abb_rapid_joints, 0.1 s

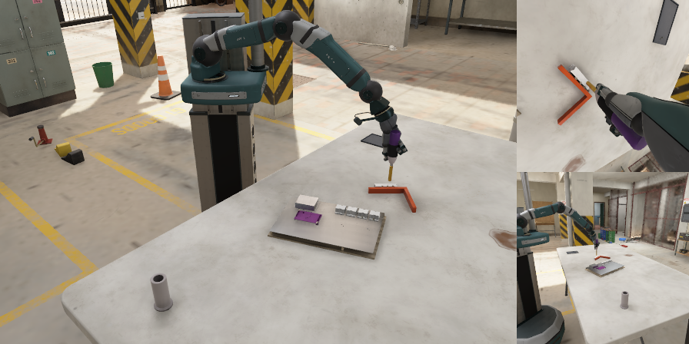R joints -70 66 64 14 -114, 359 699 157, 75 43 -51, -65 34 -68, 0, tips 70 93 79, 22 55 87, 5 44 73. Torso joints 716. Base. Camera 1692 394 815, -87 -12 -48, -11 99 -4
MoveAbsJ [-69.6,65.7,63.8,14.5,-113.6], vmax, fine, tool0;
g_MoveTo 0.0;
Set_thumb [69.8,92.8,78.8];
Set_index [21.8,55.5,86.8];
Set_middle [5.0,43.9,73.3];
Set_torso [716.0];
Set_base [0.0,0.0,0.0];

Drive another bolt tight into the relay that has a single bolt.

MoveAbsJ [-69.6,66.3,62.5,15.4,-113.6], vmax, fine, tool0;
Set_thumb [64.0,95.6,79.5];
Set_index [22.6,53.0,82.0];
Set_middle [5.0,44.5,67.6];
